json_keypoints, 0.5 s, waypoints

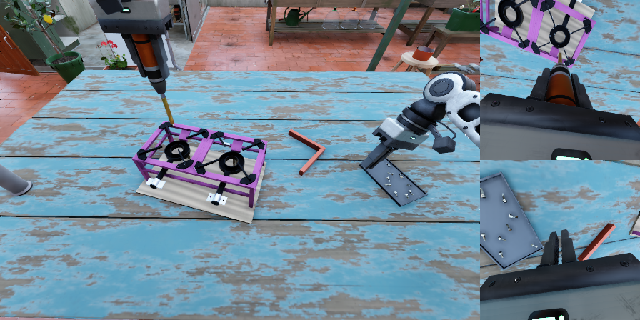R 444 -345 62, -14 34 -93, -21 91 37, 7. L 518 177 276, 0 -1 -100, 11 99 -1, 34. Base. Head 0 50. Camera 118 0 464, 64 0 -77, 0 -100 0
{"right": {"points": [460.2, -386.5, 173.8, 446.5, -357.6, 57.3, 440.7, -332.8, 67.4]}, "left": {"points": [518.1, 178.1, 395.6, 521.5, 204.1, 275.3, 515.4, 150.1, 275.8]}, "base": [0.0, 0.0, 0.000], "head": [-0.001, 0.871]}

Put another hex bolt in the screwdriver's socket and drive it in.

{"right": {"points": [457.9, -423.3, 168.6, 465.3, -429.1, 48.1, 445.9, -408.0, 49.3]}, "left": {"points": [540.4, 227.5, 384.0, 543.1, 248.7, 263.9, 538.2, 204.7, 264.2]}, "base": [-0.1, 0.0, 0.000]}
